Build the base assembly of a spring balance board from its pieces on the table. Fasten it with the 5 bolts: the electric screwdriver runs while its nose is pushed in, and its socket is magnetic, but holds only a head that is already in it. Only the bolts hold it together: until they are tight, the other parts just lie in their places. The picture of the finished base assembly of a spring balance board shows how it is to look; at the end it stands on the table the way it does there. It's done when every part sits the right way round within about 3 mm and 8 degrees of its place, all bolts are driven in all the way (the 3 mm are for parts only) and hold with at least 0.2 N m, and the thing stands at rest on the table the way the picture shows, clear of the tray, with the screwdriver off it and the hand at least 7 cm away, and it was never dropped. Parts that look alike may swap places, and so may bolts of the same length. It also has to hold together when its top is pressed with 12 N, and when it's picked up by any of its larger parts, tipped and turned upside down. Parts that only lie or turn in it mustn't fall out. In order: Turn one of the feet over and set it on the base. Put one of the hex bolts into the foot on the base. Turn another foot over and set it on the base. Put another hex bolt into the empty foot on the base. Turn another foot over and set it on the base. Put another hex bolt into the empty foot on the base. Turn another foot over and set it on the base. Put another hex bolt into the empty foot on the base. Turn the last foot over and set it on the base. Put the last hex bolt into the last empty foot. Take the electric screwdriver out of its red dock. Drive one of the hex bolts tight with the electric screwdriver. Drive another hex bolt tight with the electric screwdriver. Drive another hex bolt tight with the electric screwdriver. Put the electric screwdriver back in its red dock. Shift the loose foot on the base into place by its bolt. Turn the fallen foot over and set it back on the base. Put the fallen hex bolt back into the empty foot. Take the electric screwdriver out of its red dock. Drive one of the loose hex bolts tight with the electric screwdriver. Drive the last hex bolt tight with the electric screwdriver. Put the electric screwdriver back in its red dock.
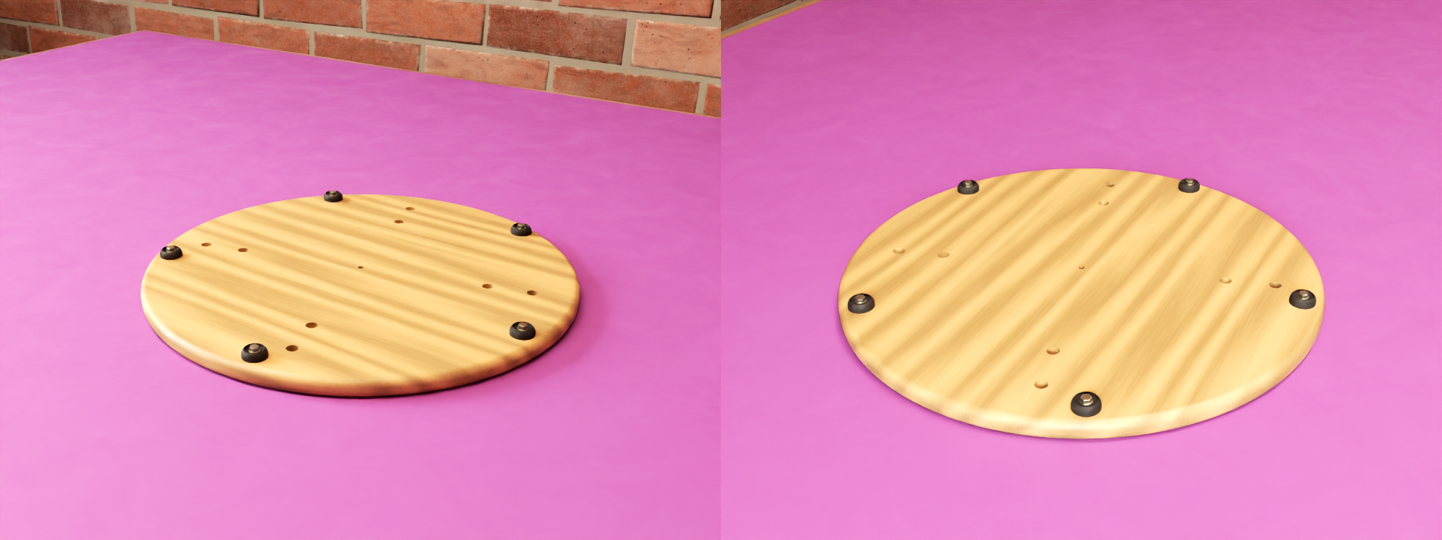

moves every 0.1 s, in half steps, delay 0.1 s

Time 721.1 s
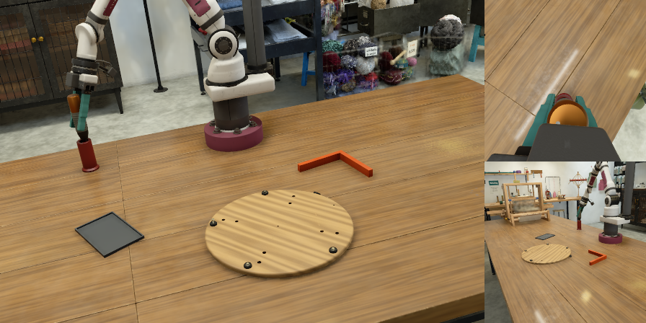C527 R377627578475592470430503571032

R504500501
R504500501
R503500503
R503500503
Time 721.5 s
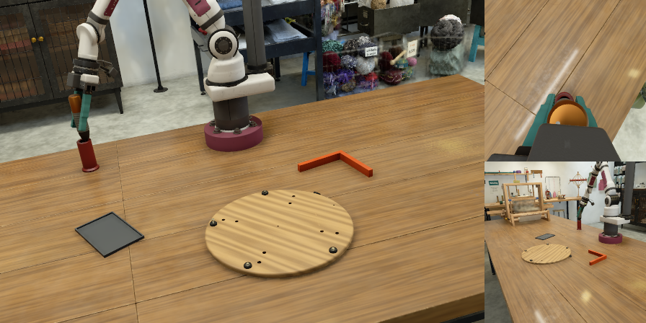C527 R378628578474592470430503571032

R505502504
hold
hold
hold
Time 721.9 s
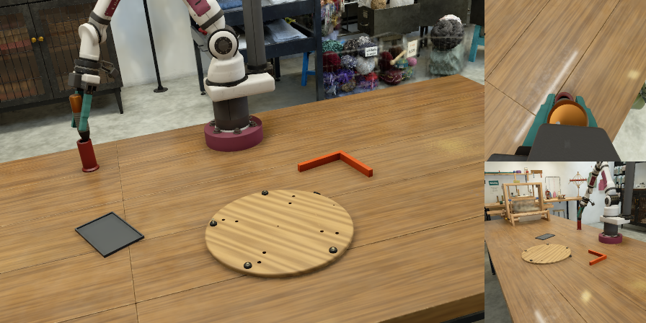C527 R378628579473591469430503571032

R506502502501500498500
R507502503
R507502503500500500500
hold
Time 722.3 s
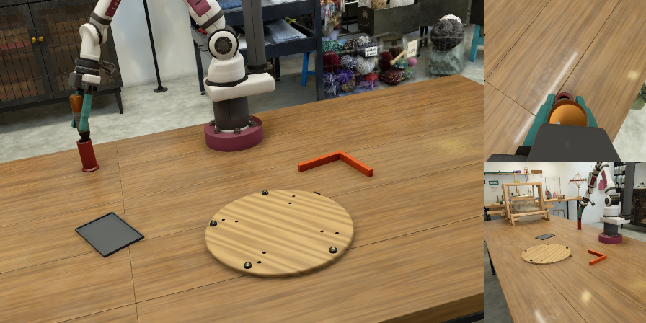C527 R378628579473591469430503571032

R505502504
hold
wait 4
R506504502
hold
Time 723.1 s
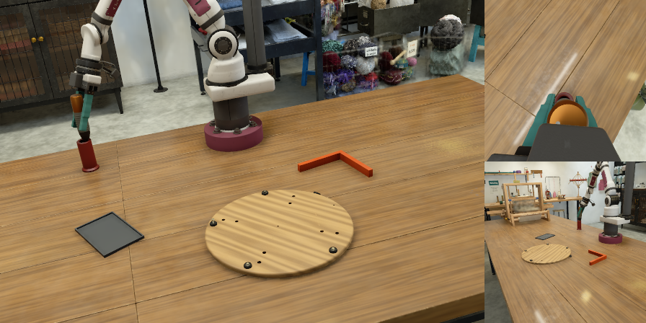C527 R378628579472591468430503571032

R506504502
hold
R506504502
hold
R506506502
hold
R504506501
R502506501
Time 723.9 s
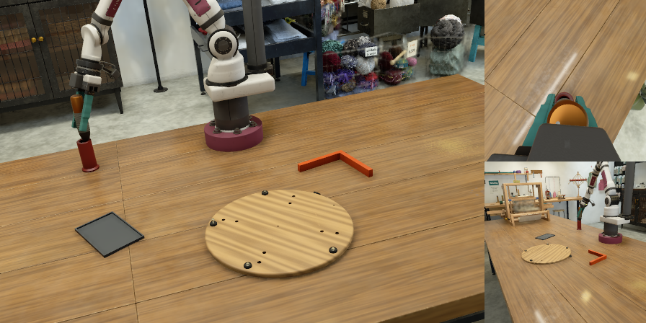C527 R378628579472591469430503571032

hold
R502504501
hold
R503504499
R502504501
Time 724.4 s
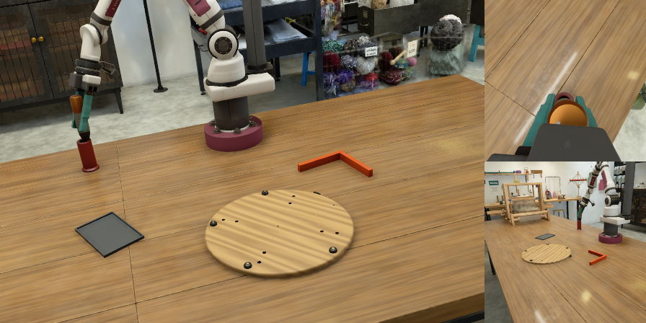C527 R378628579473591469430503571032

R503504503
hold
R506504502
hold
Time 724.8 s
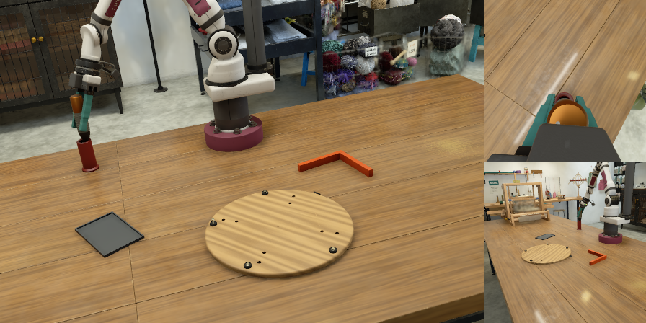C527 R378628579473591469430504571032

R506504500
hold
R505504498
hold
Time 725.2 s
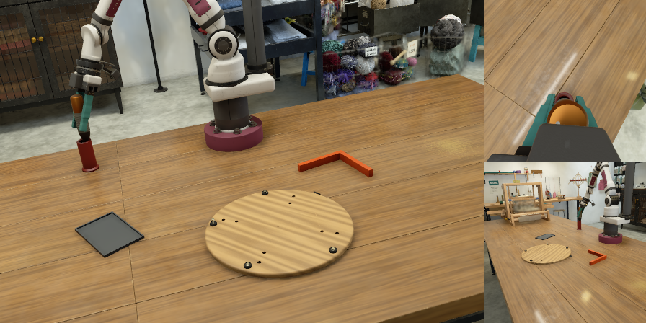C527 R378628579472591469430503571032

R503506499
R502504501
hold
R501504503
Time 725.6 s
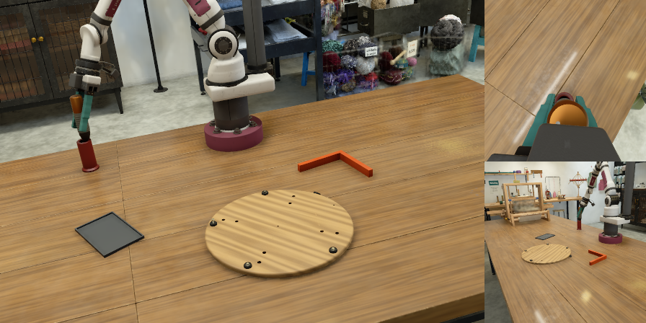C527 R378628579473591469430503571032

R499504504
R500504504
R502504505
R504504506
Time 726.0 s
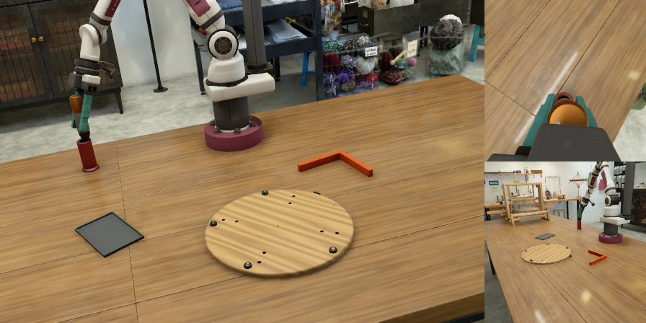C527 R377628579473591469430504571032

R505504504
R507504505
R509504505
R509506505
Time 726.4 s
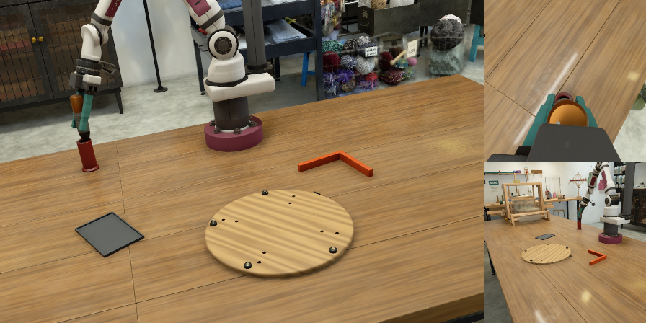C527 R378628579472591468430503571032

R507506503503500497500
R504506500
R503506499
R501506496
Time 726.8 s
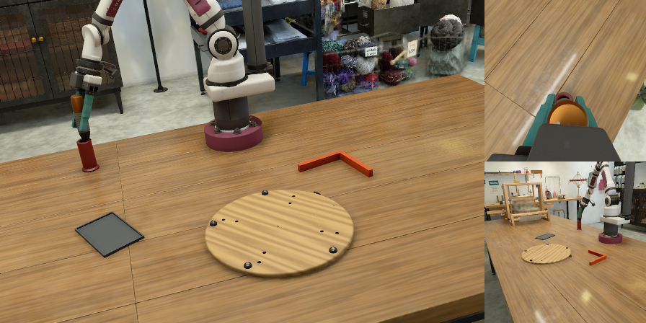C527 R378628579471591469430502571032

R500506496
R500504496
hold
R499502497
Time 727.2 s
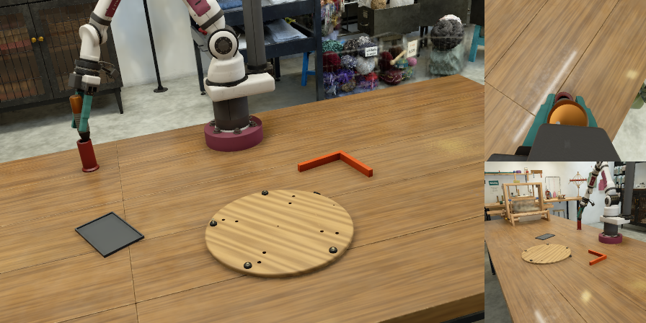C527 R377628579473592470430502571032

hold
R500502496
R502502494
R500502494
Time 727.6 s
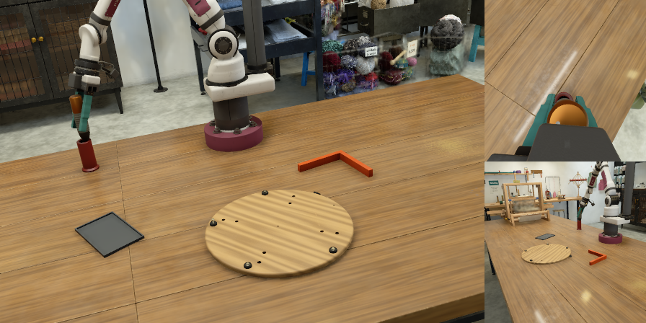C527 R377628578473591470430502571032

R500502494
hold
hold
hold
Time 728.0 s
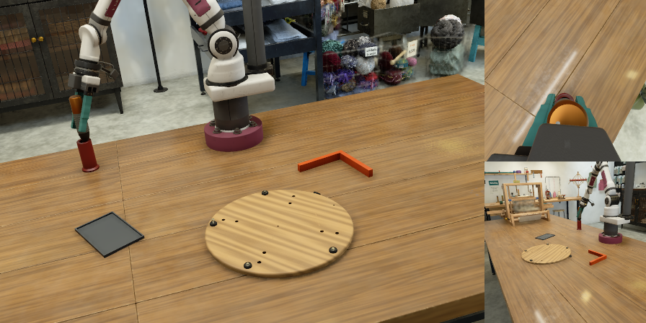C527 R377628578473591470430502571032

R499502497
R497504497
R495502496
R494502498
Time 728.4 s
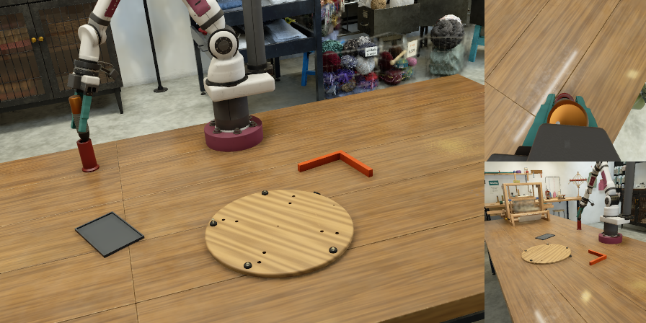C527 R377628578473592470430503571032

R494502500
hold
R503500499500498500500
R503502499503498499500
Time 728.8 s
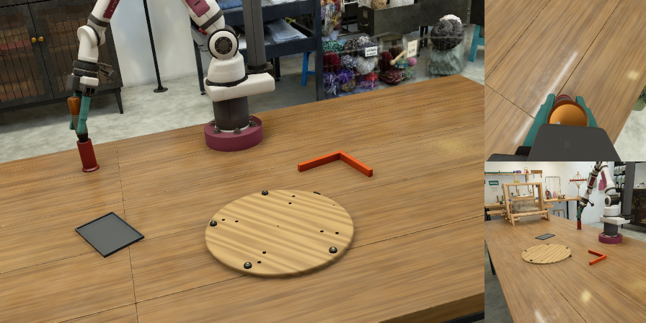C527 R377629577473591469429503571032

R502502501503500497500
R501504503504500495500
R501504503504500495500
R503506503506500496500
